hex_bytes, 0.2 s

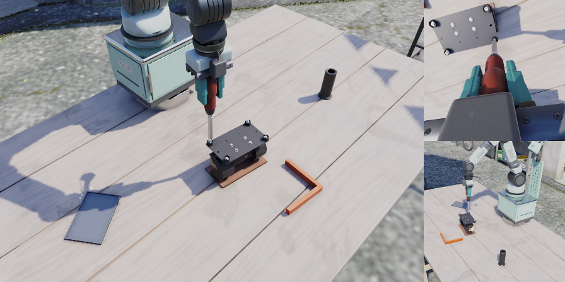R -8 539 693, 1 100 0, -84 1 -54, 34. Camera 814, 0 71 71, 100 1 0

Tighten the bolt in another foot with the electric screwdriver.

7E780481B800800800FFC
